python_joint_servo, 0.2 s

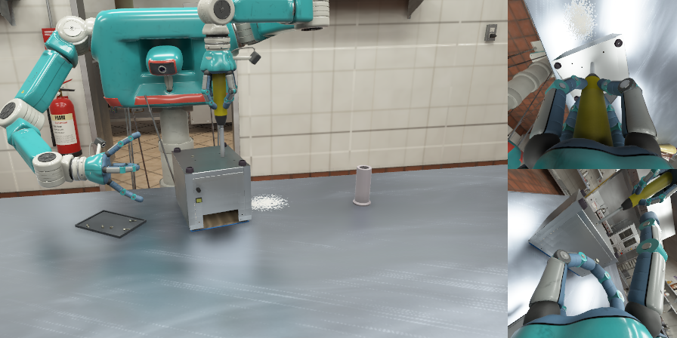R joints 31 34 -45 75 142 -55 -25, 448 -70 895, 1 100 -4, 98 0 20, 0, tips 0 -4 111, 82 0 119, 0 5 111, -82 0 119. L joints 88 47 -73 98 -83 90 106, 456 142 1050, -1 0 -100, 80 60 0, 25, tips 0 19 122, 19 0 123, 0 -20 122, -19 0 123. Torso joints 488. Base. Camera 1456 86 1229, -93 13 -33, 14 99 -2
right.servo_j([0.536, 0.589, -0.791, 1.311, 2.472, -0.961, -0.439])
right.gripper.move(0.000)
right.move_thumb(0.000, -0.004, 0.111)
right.move_index(0.082, 0.000, 0.119)
right.move_middle(0.000, 0.005, 0.111)
right.move_ring(-0.082, 0.000, 0.119)
left.servo_j([1.543, 0.819, -1.271, 1.717, -1.453, 1.577, 1.852])
left.gripper.move(0.025)
left.move_thumb(0.000, 0.019, 0.122)
left.move_index(0.019, 0.000, 0.123)
left.move_middle(0.000, -0.020, 0.122)
left.move_ring(-0.019, 0.000, 0.123)
torso.move(0.488)
base.move(0.000, 0.000, 0.000)

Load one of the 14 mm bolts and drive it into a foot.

right.servo_j([0.536, 0.588, -0.791, 1.310, 2.473, -0.962, -0.438])
right.move_thumb(0.000, 0.002, 0.107)
right.move_index(0.079, 0.000, 0.120)
right.move_middle(0.000, -0.008, 0.099)
right.move_ring(-0.078, 0.000, 0.121)
left.servo_j([1.545, 0.817, -1.271, 1.715, -1.451, 1.580, 1.851])
left.gripper.move(0.010)
left.move_thumb(-0.001, -0.007, 0.106)
left.move_index(-0.019, -0.003, 0.093)
left.move_middle(-0.003, 0.018, 0.092)
left.move_ring(0.020, -0.003, 0.093)
